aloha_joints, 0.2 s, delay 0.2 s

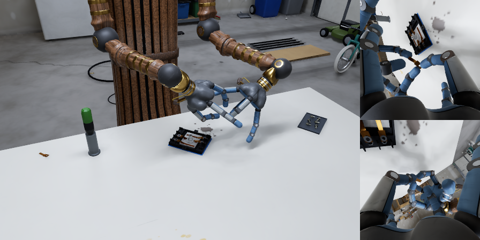R joints -7 1 -15 91 47 -76 -79, 516 143 146, -1 76 -65, -10 65 75, 34, tips 0 -26 179, 146 0 158, 0 27 179, -146 0 158. L joints -8 3 28 85 46 -103 -56, 536 171 111, 0 -76 -65, -75 43 -50, 8, tips 0 14 161, 120 0 174, 0 -13 161, -120 0 174. Torso joints 583. Base. Camera 1364 -362 745, -77 30 -56, 36 93 1
[-0.148, 0.059, 0.485, 1.477, 0.797, -1.793, -0.980, 0.04, 0.000, 0.014, 0.161, 0.120, 0.000, 0.174, 0.000, -0.013, 0.161, -0.120, 0.000, 0.174, -0.113, 0.025, -0.265, 1.593, 0.821, -1.323, -1.385, 0.17, 0.000, -0.026, 0.179, 0.146, 0.000, 0.158, 0.000, 0.027, 0.179, -0.146, 0.000, 0.158, 0.583, 0.000, 0.000, 0.000]

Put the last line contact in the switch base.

[-0.148, 0.059, 0.485, 1.477, 0.798, -1.793, -0.980, 0.00, 0.000, 0.013, 0.160, 0.120, 0.000, 0.174, 0.000, -0.010, 0.159, -0.120, 0.000, 0.174, -0.126, 0.034, -0.276, 1.560, 0.823, -1.287, -1.386, 0.17, 0.000, -0.026, 0.178, 0.146, 0.000, 0.157, 0.000, 0.027, 0.179, -0.146, 0.000, 0.157, 0.583, 0.000, 0.000, 0.000]
